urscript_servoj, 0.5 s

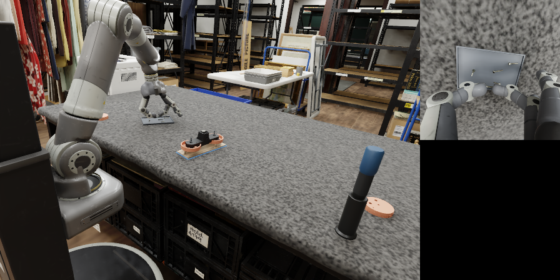R joints 8 19 40 101 -41 72 47, 556 200 32, 13 -6 -99, 88 -46 14, 9, tips 0 -18 158, 30 103 172, 0 15 160, -30 103 172. Torso joints 454. Base. Camera -236 -680 427, 75 53 -40, 60 -80 7
servoj([0.1401, 0.3262, 0.7004, 1.7599, -0.7225, 1.2637, 0.8232])
rq_move(239)
set_thumb([0.000, -0.018, 0.158])
set_index([0.030, 0.103, 0.172])
set_middle([0.000, 0.015, 0.160])
set_ring([-0.030, 0.103, 0.172])
set_torso([0.454])
set_base([0.000, 0.000, 0.0000])

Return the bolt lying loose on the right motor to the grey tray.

servoj([0.1367, 0.3309, 0.6979, 1.7707, -0.7224, 1.2469, 0.8362])
rq_move(255)
set_thumb([0.000, -0.016, 0.157])
set_middle([0.000, 0.010, 0.157])
